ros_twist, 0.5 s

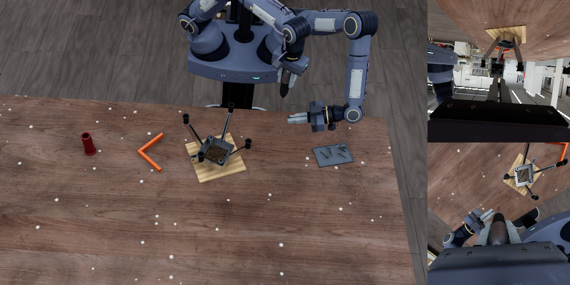R 448 142 433, 0 0 -100, -50 -87 0, 31. L 442 190 224, 0 -96 -28, 100 1 -2, 4. Base. Camera 1623 -54 1661, -59 -2 -81, -7 100 2

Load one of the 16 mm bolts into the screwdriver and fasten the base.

right_twist: {linear: {x: 0.000, y: 0.000, z: 0.000}, angular: {x: 0.00, y: 0.00, z: 0.00}}
right_gripper: {position: 0.000}
left_twist: {linear: {x: -0.001, y: -0.058, z: 0.025}, angular: {x: -0.11, y: -0.02, z: -0.01}}
left_gripper: {position: 0.000}
cmd_vel: {linear: {x: 0.000, y: 0.000}, angular: {z: 0.000}}
